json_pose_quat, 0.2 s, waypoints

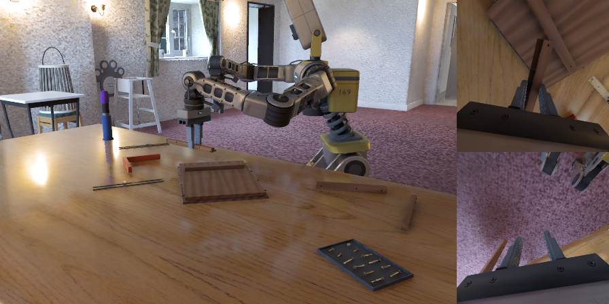R 444 -112 880, 0 0 -100, -59 81 0, 43. L 480 373 841, 1 -1 -100, 59 81 0, 24. Base. Camera 292 1628 1151, 6 -96 -26, -100 -6 0
{"right": {"position": [0.444, -0.112, 0.880], "rotation": [0.001, 0.310, -0.951, 0.000], "gripper": 0.043}, "left": {"position": [0.480, 0.373, 0.841], "rotation": [0.008, 0.308, 0.951, -0.003], "gripper": 0.024}, "base": [0.000, 0.000, 0.000]}

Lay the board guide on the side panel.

{"right": {"position": [0.445, -0.106, 0.880], "rotation": [-0.001, 0.313, -0.950, 0.000]}, "left": {"position": [0.475, 0.380, 0.842], "rotation": [0.008, 0.305, 0.952, -0.002], "gripper": 0.015}, "base": [-0.059, -0.003, 0.107]}
